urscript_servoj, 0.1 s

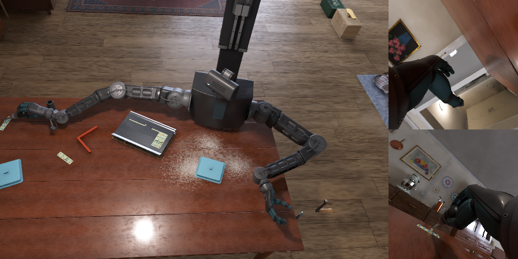R joints 32 93 -70 41 -16 -42 140, 248 -1086 95, 8 -89 -44, 5 -44 90, 28, tips 16 27 124, 21 69 125, 4 69 124, -12 66 122. L joints 80 67 -93 125 -10 -86 8, 577 390 114, 42 91 0, -91 42 0, 75, tips 15 -2 125, 21 -92 126, 4 -92 125, -12 -92 122. Torso joints 175. Base. Camera 1141 -77 1419, -60 -2 -80, -15 99 8
servoj([0.5642, 1.6238, -1.2232, 0.7235, -0.2800, -0.7387, 2.4466]) # right
rq_move(182) # right
set_thumb([0.016, 0.027, 0.124]) # right
set_index([0.021, 0.069, 0.125]) # right
set_middle([0.004, 0.069, 0.124]) # right
set_ring([-0.012, 0.066, 0.122]) # right
servoj([1.3988, 1.1760, -1.6176, 2.1754, -0.1809, -1.4989, 0.1322]) # left
rq_move(56) # left
set_thumb([0.015, -0.002, 0.125]) # left
set_index([0.021, -0.092, 0.126]) # left
set_middle([0.004, -0.092, 0.125]) # left
set_ring([-0.012, -0.092, 0.122]) # left
set_torso([0.175])
set_base([0.000, 0.000, 0.0000])

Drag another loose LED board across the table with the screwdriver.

servoj([0.5487, 1.7350, -1.2488, 0.9254, -0.1775, -0.8103, 2.3960]) # right
rq_move(221) # right
set_thumb([0.020, 0.061, 0.110]) # right
set_index([0.020, 0.044, 0.116]) # right
set_middle([0.005, 0.060, 0.120]) # right
servoj([1.3985, 1.1750, -1.6178, 2.1752, -0.1810, -1.5001, 0.1322]) # left
set_base([0.000, 0.000, 0.0004])
